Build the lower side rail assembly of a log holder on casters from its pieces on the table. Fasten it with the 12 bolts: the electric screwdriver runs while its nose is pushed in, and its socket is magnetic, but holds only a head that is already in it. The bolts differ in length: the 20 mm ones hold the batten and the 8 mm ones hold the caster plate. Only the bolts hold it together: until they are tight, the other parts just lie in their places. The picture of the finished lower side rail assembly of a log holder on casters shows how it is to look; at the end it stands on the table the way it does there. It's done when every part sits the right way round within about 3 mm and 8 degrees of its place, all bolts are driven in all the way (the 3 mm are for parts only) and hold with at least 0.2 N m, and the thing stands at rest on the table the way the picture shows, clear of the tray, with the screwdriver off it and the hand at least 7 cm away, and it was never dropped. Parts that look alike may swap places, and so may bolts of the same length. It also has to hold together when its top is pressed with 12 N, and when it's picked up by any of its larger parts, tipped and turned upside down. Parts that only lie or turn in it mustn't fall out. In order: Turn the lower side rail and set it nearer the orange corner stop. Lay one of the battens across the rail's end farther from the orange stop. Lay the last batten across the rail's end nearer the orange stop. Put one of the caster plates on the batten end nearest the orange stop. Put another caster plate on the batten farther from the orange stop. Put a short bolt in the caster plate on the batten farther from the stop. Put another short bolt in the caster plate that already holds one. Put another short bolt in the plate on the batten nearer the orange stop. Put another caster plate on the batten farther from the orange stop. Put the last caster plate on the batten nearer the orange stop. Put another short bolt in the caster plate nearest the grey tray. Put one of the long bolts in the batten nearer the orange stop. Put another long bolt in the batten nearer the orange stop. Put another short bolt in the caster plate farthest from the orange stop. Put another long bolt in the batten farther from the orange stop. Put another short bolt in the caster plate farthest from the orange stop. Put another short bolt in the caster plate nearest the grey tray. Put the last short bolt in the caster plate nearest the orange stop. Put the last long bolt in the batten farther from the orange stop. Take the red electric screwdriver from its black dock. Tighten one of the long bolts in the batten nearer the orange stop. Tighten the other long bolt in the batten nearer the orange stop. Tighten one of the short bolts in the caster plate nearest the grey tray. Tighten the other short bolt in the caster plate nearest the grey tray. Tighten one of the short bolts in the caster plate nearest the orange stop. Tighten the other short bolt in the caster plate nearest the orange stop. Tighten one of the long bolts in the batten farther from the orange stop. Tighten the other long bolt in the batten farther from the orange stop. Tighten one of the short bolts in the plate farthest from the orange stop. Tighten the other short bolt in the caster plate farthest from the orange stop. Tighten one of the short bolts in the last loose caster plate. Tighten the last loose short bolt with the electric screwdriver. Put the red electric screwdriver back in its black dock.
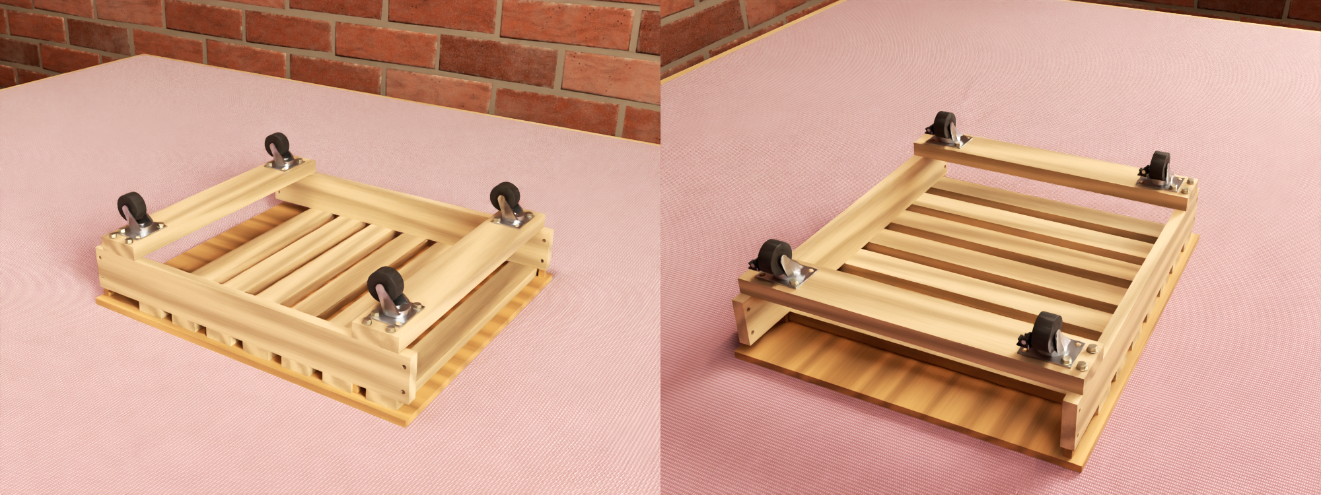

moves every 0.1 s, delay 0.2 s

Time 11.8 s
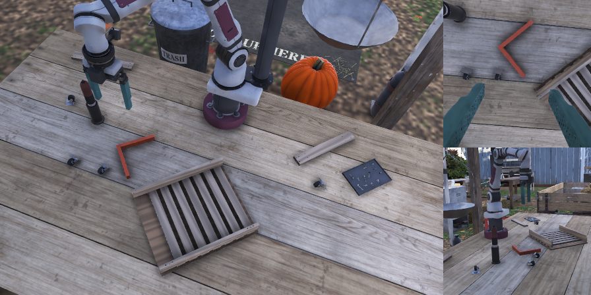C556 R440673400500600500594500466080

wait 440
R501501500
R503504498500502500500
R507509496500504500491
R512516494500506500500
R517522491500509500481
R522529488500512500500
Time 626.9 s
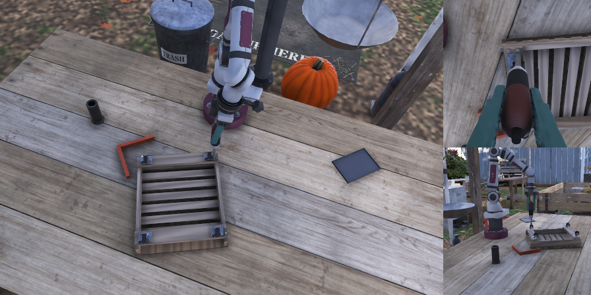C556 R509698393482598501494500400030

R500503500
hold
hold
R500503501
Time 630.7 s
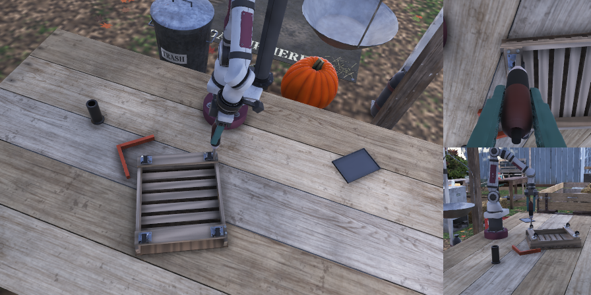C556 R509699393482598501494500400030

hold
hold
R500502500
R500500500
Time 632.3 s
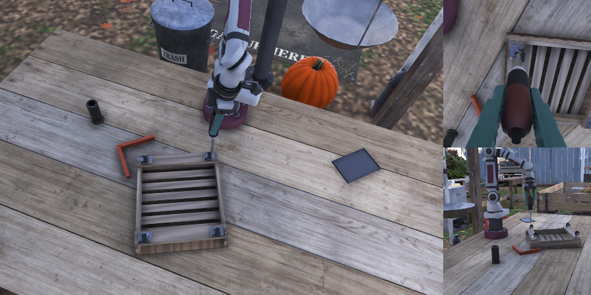C556 R506688394484599497515499401030

R493499504500476501500
R493499503500481501500
R495499503501487501500
R497499502500492501500
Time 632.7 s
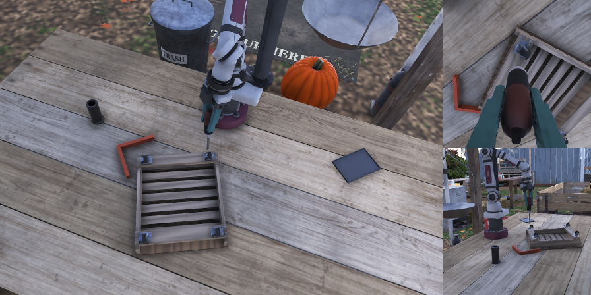C556 R503688396485598491550499413030

R499499501500496501500
R500499500
hold
hold
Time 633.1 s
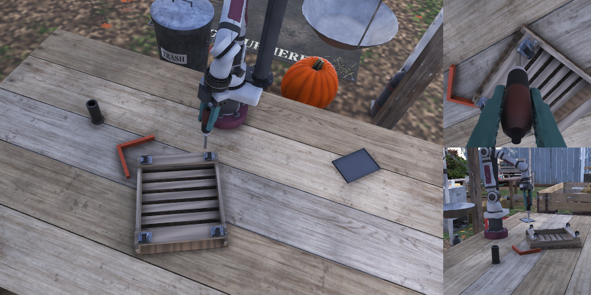C556 R502688397485598489559500419030

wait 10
R500500500
R500505501
R501510501
R501512501
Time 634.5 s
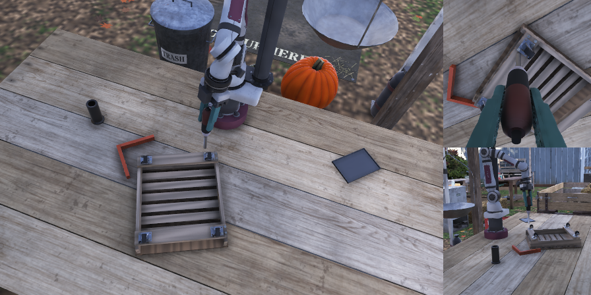C556 R502689397485598489559500419030

R500511501
R500509500
R500507500
R500505500
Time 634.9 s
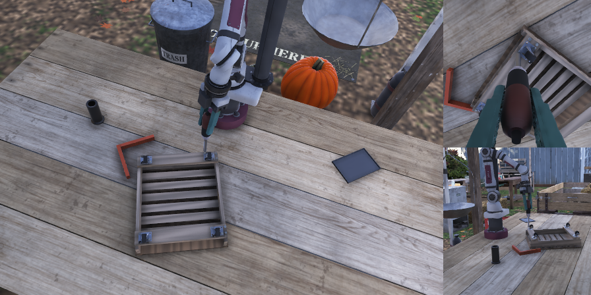C556 R502694397485598489559500419030

R500504500
R500503500
R500502500
R500502498
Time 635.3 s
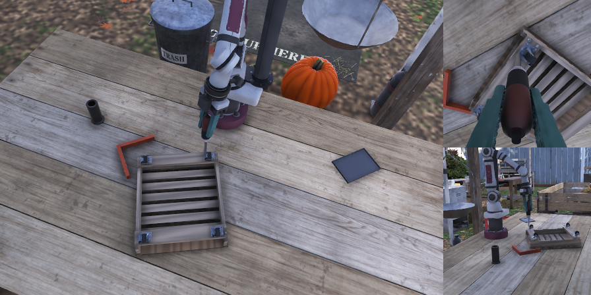C556 R502696397485598489559500419030

R500500498
R499500498
R499499499
R500498499
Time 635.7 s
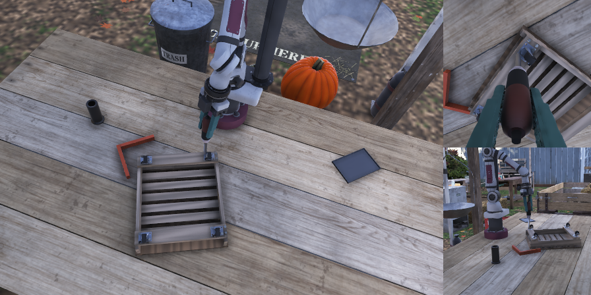C556 R502697396485598490559501419030

hold
R500498499
hold
R500497500
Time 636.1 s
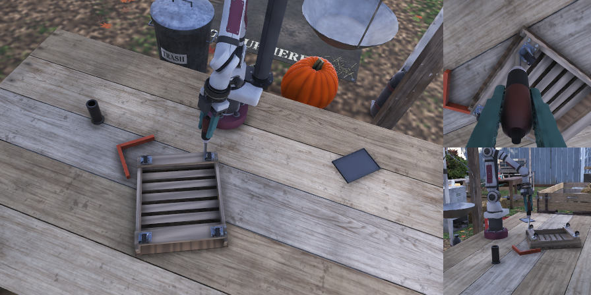C556 R502696396485598490559501419030

R501497500
hold
R500499501
R500501501
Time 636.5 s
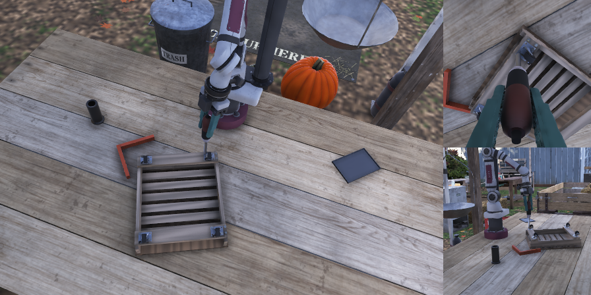C556 R502696396485598490559501419030

R500502501
R500502500
R500502500
R500503500
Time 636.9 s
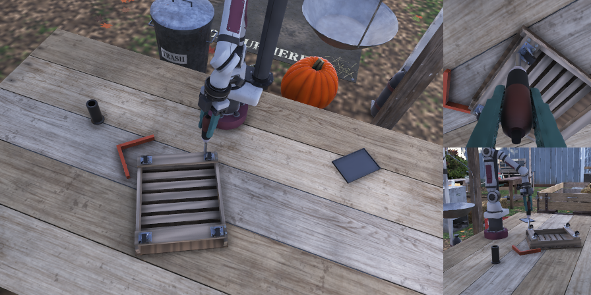C556 R502696396485598489559500419030

R500504501
R500505501
R500504500
R500504500
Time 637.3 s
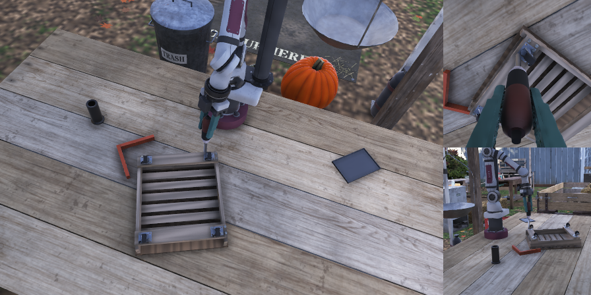C556 R502697397485598489559500419030

hold
R500503501
hold
hold
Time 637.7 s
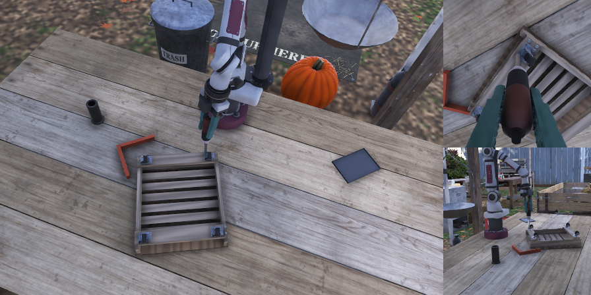C556 R502698396485598489559500419030

hold
hold
hold
hold
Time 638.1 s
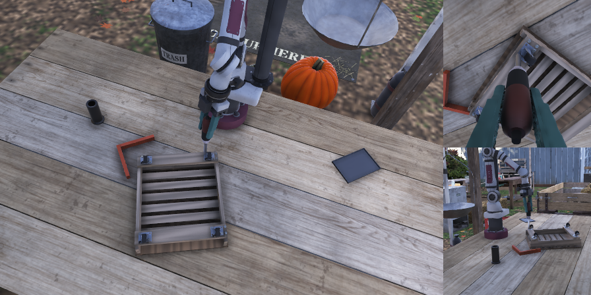C556 R502698397485598489559500419030

R499504501
hold
hold
R500503500
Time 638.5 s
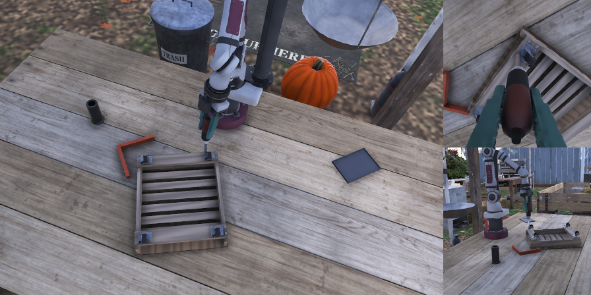C556 R502698397485598489559500419030

hold
hold
R500503501
hold
